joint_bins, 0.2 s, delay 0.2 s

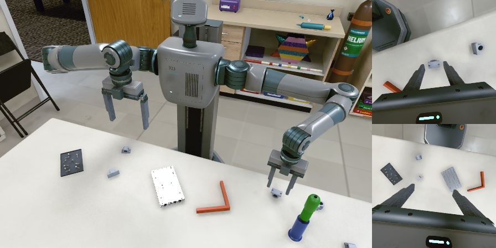R joints 109 24 -78 104 -68 105 -96, 517 -68 312, 0 0 -100, 0 100 0, 128. L joints 85 89 -89 123 -93 87 24, 408 513 55, 0 0 -100, 17 99 0, 62. Torso joints 585. Base. Camera 1135 379 889, -73 -27 -63, -35 94 1

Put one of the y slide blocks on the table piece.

128 128 128 128 128 128 128 255 125 127 126 128 125 124 129 124 128 128 128 128
